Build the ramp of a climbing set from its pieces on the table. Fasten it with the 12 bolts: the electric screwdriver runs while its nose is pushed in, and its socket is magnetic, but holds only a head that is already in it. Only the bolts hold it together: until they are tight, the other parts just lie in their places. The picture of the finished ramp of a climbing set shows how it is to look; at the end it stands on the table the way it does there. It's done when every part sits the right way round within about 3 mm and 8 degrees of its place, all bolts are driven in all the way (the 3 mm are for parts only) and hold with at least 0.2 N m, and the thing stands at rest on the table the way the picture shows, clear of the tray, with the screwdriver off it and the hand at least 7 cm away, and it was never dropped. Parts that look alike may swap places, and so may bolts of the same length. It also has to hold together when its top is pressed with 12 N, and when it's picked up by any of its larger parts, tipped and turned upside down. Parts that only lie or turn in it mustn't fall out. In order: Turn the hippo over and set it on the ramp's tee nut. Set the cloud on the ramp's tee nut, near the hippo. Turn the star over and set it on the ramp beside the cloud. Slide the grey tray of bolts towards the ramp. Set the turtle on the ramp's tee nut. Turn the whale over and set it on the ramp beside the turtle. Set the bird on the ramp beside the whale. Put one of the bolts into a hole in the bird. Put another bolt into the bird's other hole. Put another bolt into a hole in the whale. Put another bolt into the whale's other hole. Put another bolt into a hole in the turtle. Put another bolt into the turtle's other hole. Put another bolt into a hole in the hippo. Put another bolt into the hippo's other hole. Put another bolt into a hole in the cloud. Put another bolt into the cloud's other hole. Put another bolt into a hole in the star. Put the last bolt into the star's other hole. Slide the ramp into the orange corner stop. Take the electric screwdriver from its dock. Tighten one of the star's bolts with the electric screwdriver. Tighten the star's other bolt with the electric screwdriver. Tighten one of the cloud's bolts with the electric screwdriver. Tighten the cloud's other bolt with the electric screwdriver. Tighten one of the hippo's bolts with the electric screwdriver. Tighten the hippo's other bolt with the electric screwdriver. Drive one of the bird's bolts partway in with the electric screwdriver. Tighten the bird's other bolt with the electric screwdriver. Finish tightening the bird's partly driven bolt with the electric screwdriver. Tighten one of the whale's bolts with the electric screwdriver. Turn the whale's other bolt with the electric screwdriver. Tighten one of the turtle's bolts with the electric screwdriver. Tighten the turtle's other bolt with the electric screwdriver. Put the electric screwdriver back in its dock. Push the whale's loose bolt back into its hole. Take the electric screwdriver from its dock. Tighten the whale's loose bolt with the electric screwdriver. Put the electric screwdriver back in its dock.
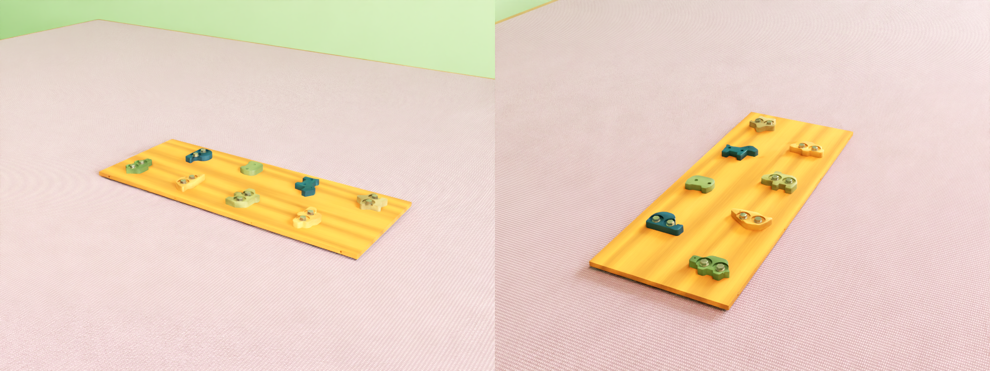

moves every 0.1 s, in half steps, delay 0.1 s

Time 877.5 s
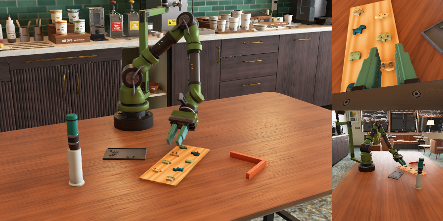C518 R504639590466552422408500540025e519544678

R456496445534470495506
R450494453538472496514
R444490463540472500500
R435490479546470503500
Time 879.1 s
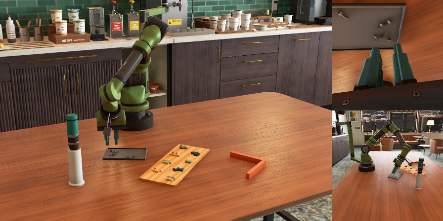C518 R450642600493589546401501484020e490548626

R496508503
R499504502
hold
hold
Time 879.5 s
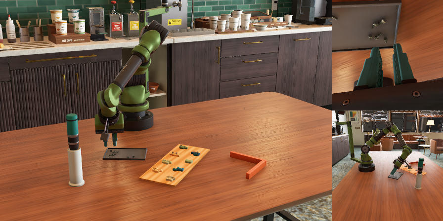C518 R449643601493587549401500485020e490549625

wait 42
R502502501500500500490
R502508505500502500500
R500514509
R500514509
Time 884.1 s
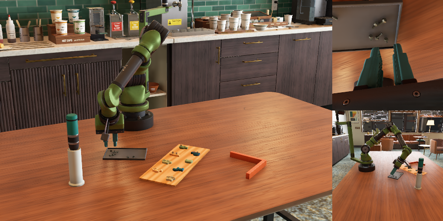C518 R449644602493587549401500485020e491549625

R501514507
R501512507500502500500
R499512506
R499510506
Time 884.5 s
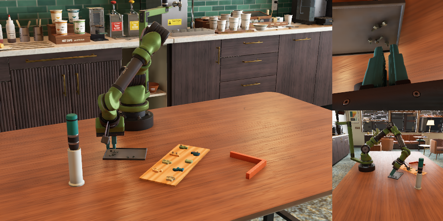C518 R449647604493587549401500486010e491550624

R499510506
R500508504
R500506504
R498504504
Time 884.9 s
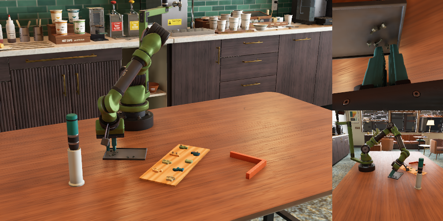C518 R449649605493587549401500486010e491550623

R499504502
hold
R500500500500500500496
hold
hold
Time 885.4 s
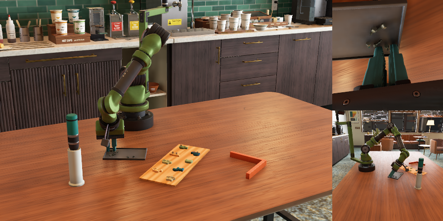C518 R449650606493587549401500486010e491551623

hold
hold
hold
R500498500
R500494500
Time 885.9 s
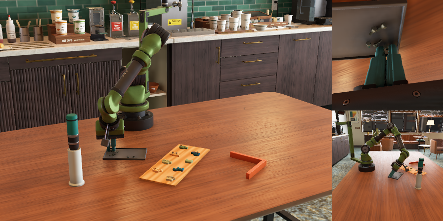C518 R449650606493587549401500486006e491551623

R500490500
R500488500
R505490498
R521494495
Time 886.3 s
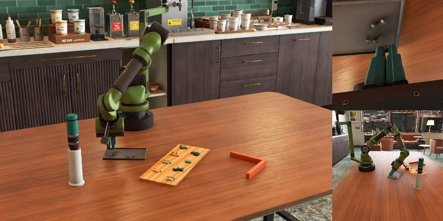C518 R449648605493587549401500486006e491549625

R535498493
R546500489
R546500487
R541500489
